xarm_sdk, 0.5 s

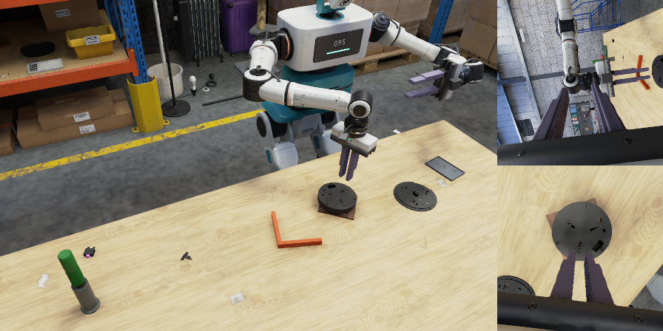R 528 -191 109, 0 1 -100, -94 -34 0, 15. L 472 52 331, 0 -100 0, 0 0 -100, 39. Base. Camera 1231 -852 927, -69 32 -65, 42 91 0
right.set_servo_cartesian([528.2, -191.4, 108.7, -179.7, 0.5, -70.1])
right.set_gripper_position(102)
left.set_servo_cartesian([471.9, 51.5, 330.9, -90.2, 0.1, -179.8])
left.set_gripper_position(256)
base.move(0.0, 0.0, 0.0)

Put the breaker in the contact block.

right.set_servo_cartesian([520.2, -212.3, 108.8, -179.8, 0.5, -72.4])
left.set_servo_cartesian([473.4, 32.6, 330.6, -90.2, 0.1, -182.2])
base.move(-10.9, 0.1, -3.7)
